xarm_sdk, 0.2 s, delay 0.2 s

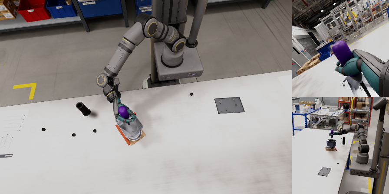R 503 -272 212, 46 86 -24, 88 -48 -3, 0, tips 13 39 103, 18 53 104, 4 41 104. Base. Camera 752 -216 870, -46 1 -89, 11 99 -4
arm.set_servo_cartesian([503.2, -271.9, 212.2, -172.0, -75.8, 53.8])
arm.set_gripper_position(0)
arm.move_thumb(13.2, 39.0, 102.9)
arm.move_index(18.0, 52.9, 103.8)
arm.move_middle(3.8, 41.1, 103.8)
base.move(0.0, 0.0, 0.0)

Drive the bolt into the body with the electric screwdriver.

arm.set_servo_cartesian([503.7, -271.4, 229.2, -172.5, -75.6, 54.2])
arm.set_gripper_position(3)
arm.move_thumb(11.8, 43.3, 101.3)
arm.move_index(17.8, 51.1, 102.9)
arm.move_middle(4.0, 39.1, 102.2)
